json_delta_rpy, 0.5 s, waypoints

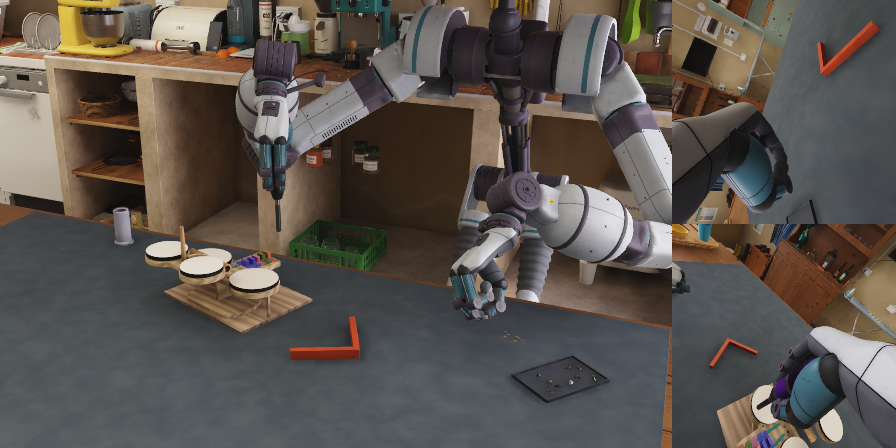R 687 -311 1039, -1 -1 -100, 94 34 -2, 26, tips 22 34 153, 33 80 154, 10 81 154. L 744 161 854, 36 38 -85, -84 53 -12, 0, tips 24 -50 133, 28 -66 135, 9 -54 85. Base. Camera 2017 472 1547, -84 -41 -37, -44 90 0

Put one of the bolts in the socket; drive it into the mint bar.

{"right": {"position": {"x": 4.2, "y": 18.9, "z": 4.1}, "rotation": {"roll": 0.1, "pitch": -0.1, "yaw": 0.0}, "grip": 0.09, "thumb": {"thumb_x": 2.5, "thumb_y": 24.0, "thumb_z": -7.0}, "index": {"index_x": -2.5, "index_y": -11.2, "index_z": -3.2}, "middle": {"middle_x": -0.8, "middle_y": -11.1, "middle_z": -3.9}}, "left": {"position": {"x": 8.3, "y": -53.7, "z": 24.6}, "rotation": {"roll": 11.2, "pitch": -10.2, "yaw": -14.4}, "thumb": {"thumb_x": 0.7, "thumb_y": -1.9, "thumb_z": -0.9}, "index": {"index_x": 0.0, "index_y": 1.7, "index_z": -1.0}, "middle": {"middle_x": -0.1, "middle_y": 0.1, "middle_z": 0.5}}, "base": {"forward": -0.1, "left": -0.1, "turn_left": 0.0}}
